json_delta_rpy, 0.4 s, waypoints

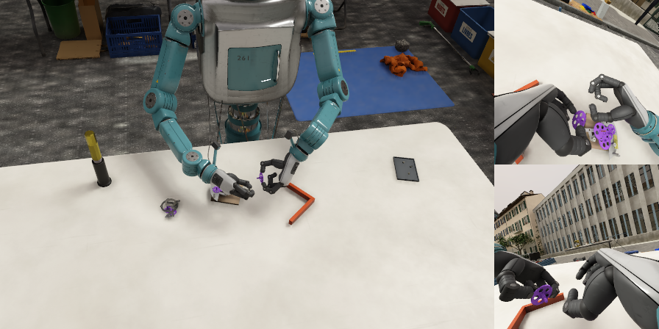R 630 -96 853, 17 90 -41, 93 -1 37, 12, tips 17 27 106, 17 65 108, 6 44 74. L 584 -65 856, -34 -81 -47, -84 3 55, 16, tips 17 -24 106, 17 -68 108, 7 -43 69. Base. Camera 1462 -324 1876, -67 16 -72, 20 98 4

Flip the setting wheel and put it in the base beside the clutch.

{"right": {"position": {"x": 12.6, "y": -14.5, "z": -2.8}, "rotation": {"roll": -15.1, "pitch": -13.9, "yaw": 5.4}, "grip": 0.11, "thumb": {"thumb_x": 1.0, "thumb_y": 2.2, "thumb_z": -0.2}, "index": {"index_x": 0.2, "index_y": -0.2, "index_z": -0.6}, "middle": {"middle_x": 0.0, "middle_y": 0.1, "middle_z": -0.3}}, "left": {"position": {"x": -5.9, "y": -16.1, "z": -7.7}, "rotation": {"roll": 12.6, "pitch": -12.2, "yaw": -14.5}, "grip": 0.15, "thumb": {"thumb_x": -0.1, "thumb_y": -0.6, "thumb_z": -0.4}, "index": {"index_x": -0.1, "index_y": 1.5, "index_z": -0.6}, "middle": {"middle_x": 0.0, "middle_y": 0.0, "middle_z": 0.6}}, "base": {"forward": 0.0, "left": -0.1, "turn_left": 0.0}}
